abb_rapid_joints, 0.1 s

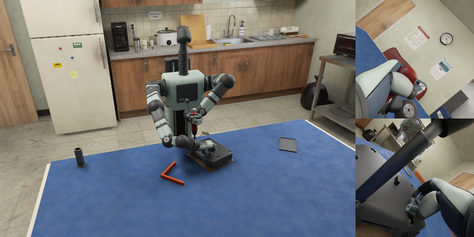R joints 95 10 25 43 -59 -43 -51, 590 -3 827, 0 47 -88, 0 88 47, 0, tips 15 30 90, 16 49 92, 5 37 62, -8 34 55. L joints 113 -3 48 103 -32 97 21, 553 -108 1035, 67 -68 29, -70 -71 -4, 0, tips 19 -22 102, 17 -28 99, 5 -39 70, -9 -34 65. Torso joints 607. Base. Camera 1670 -461 1615, -87 22 -44, 26 97 -3
T_ROB_R: MoveAbsJ [94.6,10.2,25.0,43.0,-59.0,-43.4,-50.8], vmax, fine, tool0;
T_ROB_R: g_MoveTo 0.0;
T_ROB_R: Set_thumb [15.1,30.3,90.5];
T_ROB_R: Set_index [15.5,49.0,91.8];
T_ROB_R: Set_middle [5.4,36.8,62.0];
T_ROB_R: Set_ring [-8.4,33.8,55.3];
T_ROB_L: MoveAbsJ [112.8,-3.2,48.2,103.1,-31.7,96.6,21.3], vmax, fine, tool0;
T_ROB_L: g_MoveTo 0.0;
T_ROB_L: Set_thumb [19.0,-21.9,102.0];
T_ROB_L: Set_index [16.7,-28.5,98.8];
T_ROB_L: Set_middle [4.5,-39.3,70.3];
T_ROB_L: Set_ring [-9.0,-34.4,65.0];
Set_torso [607.5];
Set_base [0.0,0.0,0.0];

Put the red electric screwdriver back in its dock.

T_ROB_R: MoveAbsJ [94.1,10.2,25.3,42.7,-59.0,-43.5,-50.9], vmax, fine, tool0;
T_ROB_R: g_MoveTo 1.9;
T_ROB_R: Set_thumb [14.5,28.3,91.3];
T_ROB_R: Set_middle [5.3,37.3,61.4];
T_ROB_R: Set_ring [-8.4,33.8,55.4];
T_ROB_L: MoveAbsJ [113.1,-1.2,51.2,104.0,-31.3,95.6,18.6], vmax, fine, tool0;
T_ROB_L: g_MoveTo 0.5;
T_ROB_L: Set_thumb [16.7,-43.2,95.8];
T_ROB_L: Set_index [22.5,-6.7,80.7];
T_ROB_L: Set_middle [5.2,-36.5,61.3];
T_ROB_L: Set_ring [-8.6,-33.5,55.3];
Set_base [-0.2,0.0,0.0];
